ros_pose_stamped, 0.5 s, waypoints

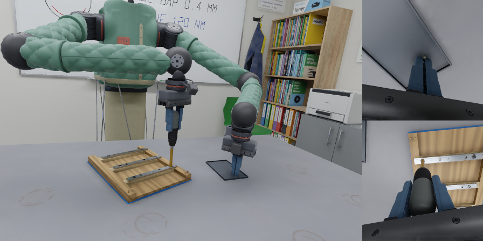R 778 69 172, 0 0 -100, 50 -87 0, 31. L 830 295 15, 1 -3 -100, 74 67 -1, 2. Camera 1452 -152 362, -91 33 -23, 33 94 7
right_pose: {position: {x: 0.7779, y: 0.0686, z: 0.1720}, orientation: {x: -0.966, y: -0.258, z: -0.001, w: 0.000}}
right_gripper: {position: 0.0311}
left_pose: {position: {x: 0.8304, y: 0.2950, z: 0.0153}, orientation: {x: 0.408, y: 0.913, z: -0.009, w: 0.012}}
left_gripper: {position: 0.0016}

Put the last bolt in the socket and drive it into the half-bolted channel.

right_pose: {position: {x: 0.7781, y: 0.0687, z: 0.1674}, orientation: {x: -0.966, y: -0.258, z: -0.004, w: 0.002}}
right_gripper: {position: 0.0000}
left_pose: {position: {x: 0.8301, y: 0.2946, z: 0.0134}, orientation: {x: 0.408, y: 0.913, z: -0.010, w: 0.012}}
left_gripper: {position: 0.0000}
